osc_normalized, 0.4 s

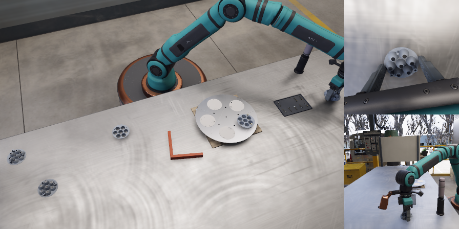R 420 834 18, 0 0 -100, -60 80 0, 74. Base. Camera 1384 87 1046, -63 -1 -78, -2 100 0

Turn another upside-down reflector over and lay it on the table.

[0.153, -0.312, 0.202, 0.000, 0.003, -0.242, -0.24, 0.000, 0.000, 0.000]
